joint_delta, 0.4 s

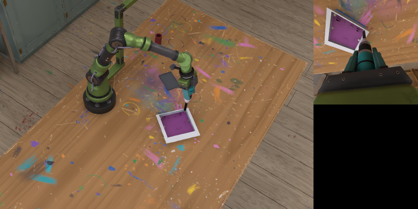R joints -7 17 25 100 -33 62 20, 413 189 187, 25 1 -97, -3 100 0, 40. Camera 841 -889 1657, -29 51 -81, 83 56 6

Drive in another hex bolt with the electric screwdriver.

R497509497509499480513491
